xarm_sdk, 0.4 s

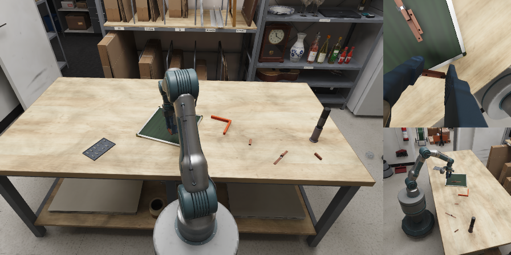R 514 128 91, -20 -13 -97, -82 -53 23, 44. Base. Camera -472 14 926, 77 2 -63, 3 -100 1
arm.set_servo_cartesian([513.9, 127.5, 91.0, 166.4, 0.1, -57.1])
arm.set_gripper_position(420)
base.move(0.0, 0.0, 0.0)

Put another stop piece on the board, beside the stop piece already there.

arm.set_servo_cartesian([596.0, 96.6, 87.8, 166.9, -0.5, -83.7])
arm.set_gripper_position(356)
